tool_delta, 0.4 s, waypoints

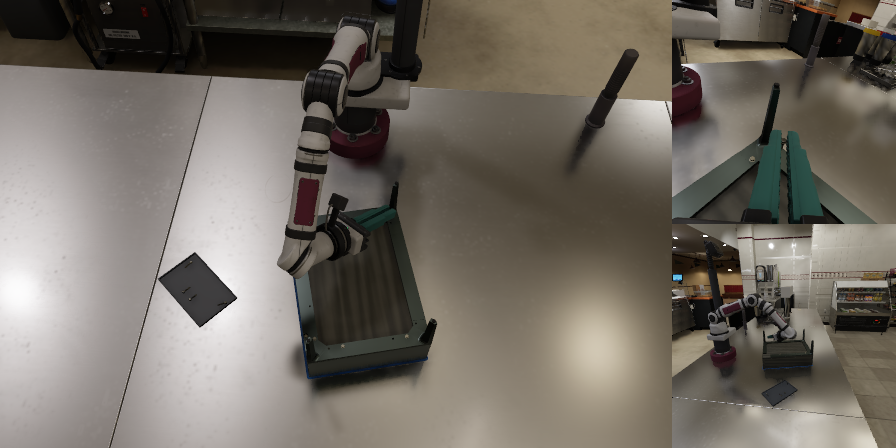R 98 974 652, 69 36 63, 71 -14 -70, 5. Camera 1108, 0 84 54, 100 0 0

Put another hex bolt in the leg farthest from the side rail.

R487498509499503501495
